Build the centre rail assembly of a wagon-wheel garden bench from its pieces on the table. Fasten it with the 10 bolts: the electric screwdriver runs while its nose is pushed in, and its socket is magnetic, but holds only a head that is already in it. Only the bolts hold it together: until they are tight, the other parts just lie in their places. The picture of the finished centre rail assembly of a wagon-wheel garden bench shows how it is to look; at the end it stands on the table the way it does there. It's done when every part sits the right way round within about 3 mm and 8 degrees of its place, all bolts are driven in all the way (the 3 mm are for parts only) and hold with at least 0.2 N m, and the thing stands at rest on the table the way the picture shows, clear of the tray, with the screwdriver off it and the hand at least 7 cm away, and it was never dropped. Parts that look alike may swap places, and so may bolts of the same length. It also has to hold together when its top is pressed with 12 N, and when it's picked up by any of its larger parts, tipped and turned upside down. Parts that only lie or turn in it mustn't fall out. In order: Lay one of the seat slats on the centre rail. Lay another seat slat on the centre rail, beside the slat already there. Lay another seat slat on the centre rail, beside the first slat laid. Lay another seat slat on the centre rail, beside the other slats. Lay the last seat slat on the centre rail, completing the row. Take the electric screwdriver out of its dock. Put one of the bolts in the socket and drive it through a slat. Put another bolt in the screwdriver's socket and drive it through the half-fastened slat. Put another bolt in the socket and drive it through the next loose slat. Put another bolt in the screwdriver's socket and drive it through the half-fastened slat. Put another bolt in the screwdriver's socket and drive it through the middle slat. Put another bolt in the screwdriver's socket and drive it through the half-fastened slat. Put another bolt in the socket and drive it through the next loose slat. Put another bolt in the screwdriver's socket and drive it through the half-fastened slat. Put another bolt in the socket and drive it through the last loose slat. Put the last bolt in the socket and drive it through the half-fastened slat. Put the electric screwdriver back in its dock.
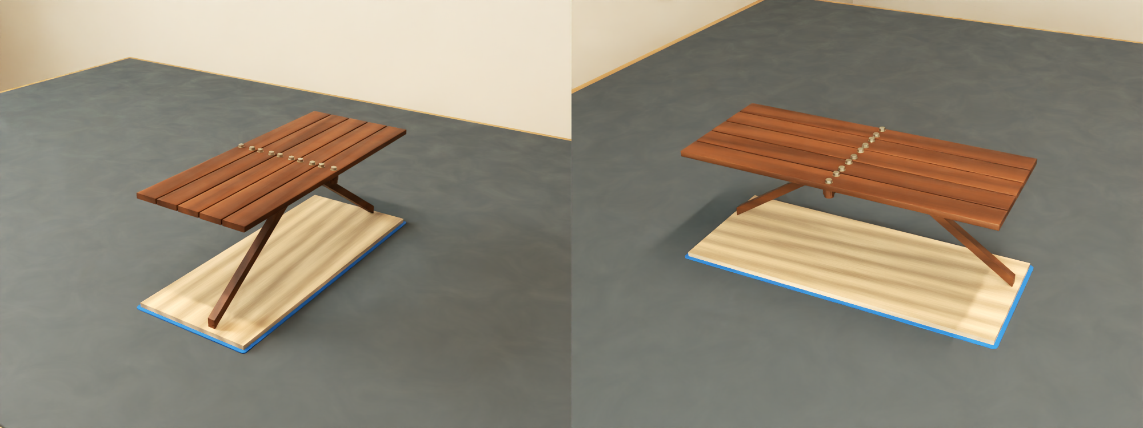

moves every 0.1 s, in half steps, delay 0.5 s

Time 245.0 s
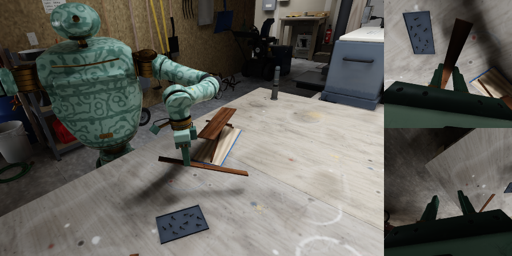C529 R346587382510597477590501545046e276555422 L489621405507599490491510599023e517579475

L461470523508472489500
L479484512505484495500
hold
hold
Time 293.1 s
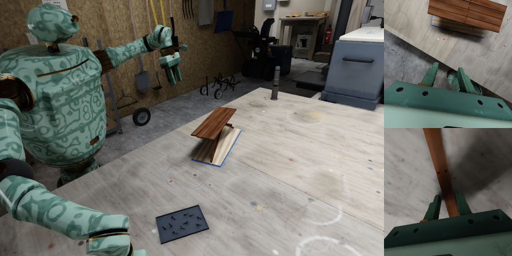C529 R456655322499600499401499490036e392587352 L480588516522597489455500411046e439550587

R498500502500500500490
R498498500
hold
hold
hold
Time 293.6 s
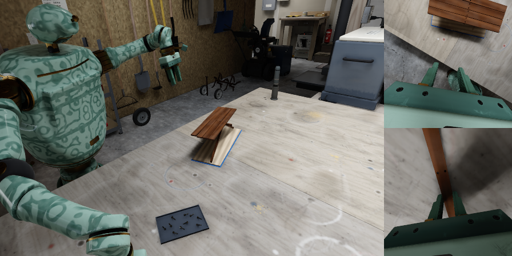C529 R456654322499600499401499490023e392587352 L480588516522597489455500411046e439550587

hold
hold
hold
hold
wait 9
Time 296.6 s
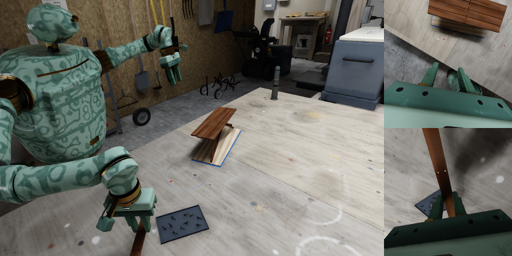C529 R462632353508599507401507509023e386582347 L480588516522597489455500411046e439550587

R517456595504514503500
R515456594503514505500
R515458596501514504500
R515460594501514506500
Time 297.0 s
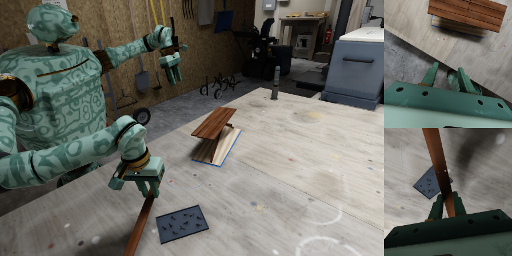C529 R467623374510599511402507521023e392579350 L480588516522597489455500411046e439550587

R516462590499514506500
R514468578499512504500
R508476556500510502500
R502484531500506502500
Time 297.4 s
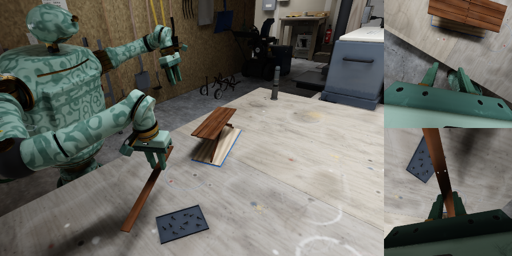C529 R470614394509599513405504531023e402574356 L480588516522597489455500411046e439550587

R500490512
hold
hold
R498500500
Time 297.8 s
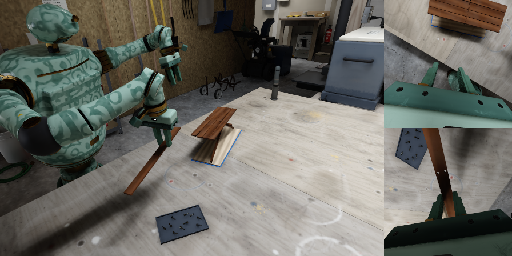C529 R474607413506599511409501541023e413566366 L480588516522597489455500411046e439550587

hold
hold
hold
hold
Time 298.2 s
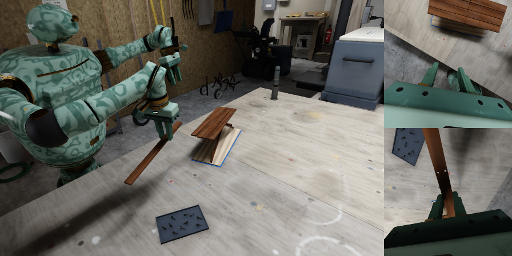C529 R474604418505599511410500543023e415564368 L480588516522597489455500411046e439550587

hold
B501502500
B504507500
B507512500
B509517499
B512521499
B514525499
B516530499
B518534499
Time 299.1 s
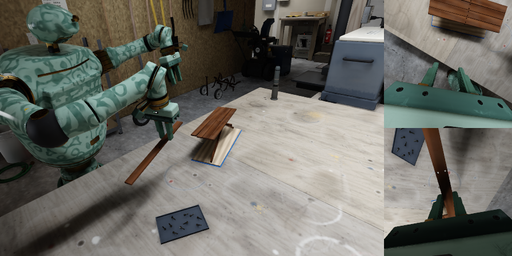C529 R475604418506599511410500543023e416564369 L480587517522597489455500411046e440550588

B521537499
B522539499
B523541499
B524543499
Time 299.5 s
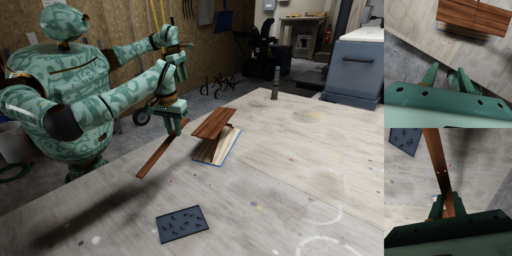C529 R482604425506599511410500543023e423564376 L488588524522597489455500411046e448550594

B525545498
B525545498
B525545499
B525544499
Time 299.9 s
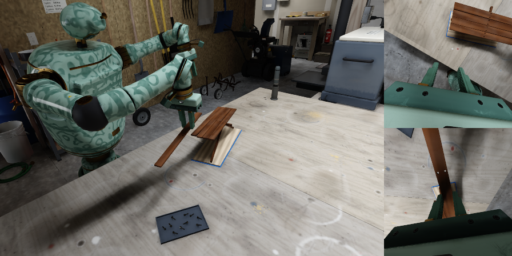C529 R495605437506599511410500544023e435564388 L501588536522597489454500411046e461550606

B524543499
B523541499
B522539499
B520537499
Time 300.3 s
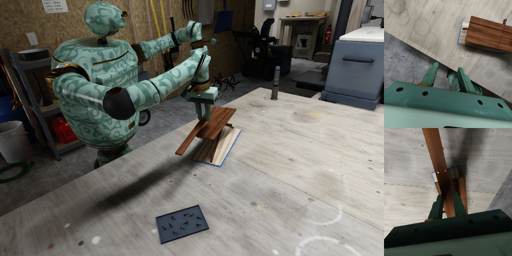C529 R510605451505599511410500544023e450564402 L517588550522597489454500411046e477550621

B518533499
B516529499
B514525499
B512521499
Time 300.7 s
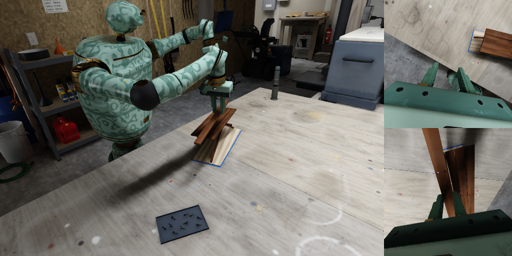C529 R526605465505599511410500544023e465564417 L532588564522597489454500411046e493550635

B509517499
B506512500
B503506500
hold
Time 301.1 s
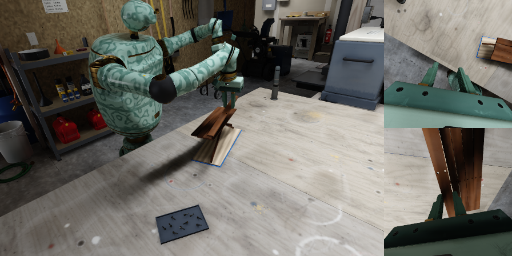C529 R537605476506599511410500545023e477564428 L544588575522597488453500411046e505550646

hold
hold
hold
hold
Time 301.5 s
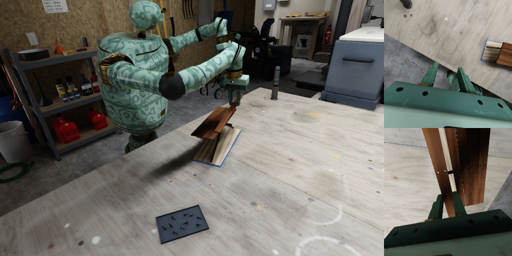C529 R544605482505599511411500545023e483564433 L551588580522597488453500412046e511550651

hold
hold
hold
hold
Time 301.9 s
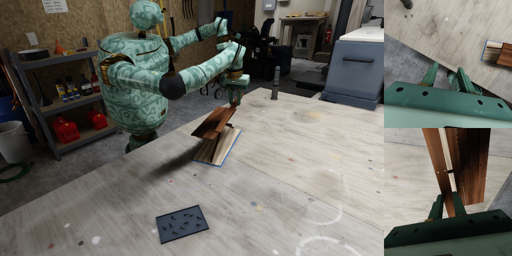C529 R544605482506599511411500545023e483564434 L551588580522597488453500412046e512550652

hold
hold
hold
hold
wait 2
